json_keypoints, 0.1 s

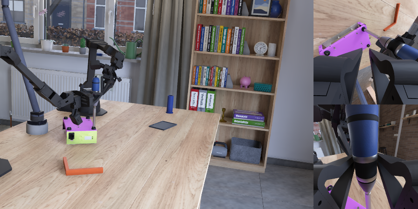R 315 -26 986, 50 87 8, 87 -50 0, 34. L 303 56 982, -14 -60 -79, 15 -80 58, 13. Camera 897 -1465 1298, -21 95 -22, 97 23 7
{"right": {"points": [255.6, -129.4, 977.2, 291.8, -12.2, 986.3, 338.4, -38.9, 986.2]}, "left": {"points": [320.1, 127.9, 1076.9, 305.3, 43.0, 991.8, 300.5, 69.2, 972.8]}}

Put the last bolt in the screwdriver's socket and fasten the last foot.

{"right": {"points": [256.0, -128.7, 975.7, 294.0, -12.6, 984.3, 336.9, -37.2, 984.2]}, "left": {"points": [320.4, 127.9, 1076.7, 305.6, 43.0, 991.6, 300.7, 69.0, 972.7]}}
